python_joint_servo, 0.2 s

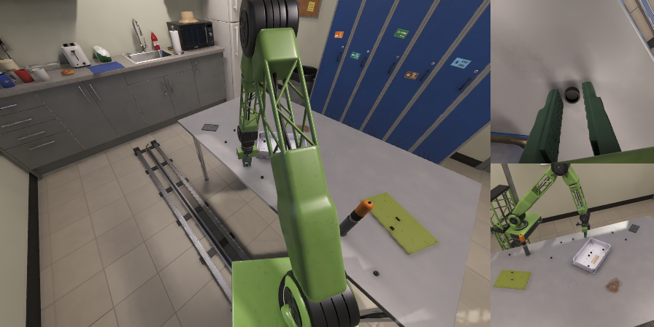R joints -11 43 122 0 15 -1, 715 131 4, 0 0 -100, -20 98 0, 24. Torso joints 582. Base. Head -4 46. Camera 20 189 745, 69 -5 -72, -7 -100 0
arm.servo_j([-0.198, 0.746, 2.134, 0.005, 0.257, -0.012])
arm.gripper.move(0.024)
torso.move(0.582)
base.move(0.000, 0.000, 0.000)
head.move(-0.069, 0.803)

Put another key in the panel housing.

arm.servo_j([-0.198, 0.746, 2.134, 0.005, 0.257, -0.021])
arm.gripper.move(0.007)
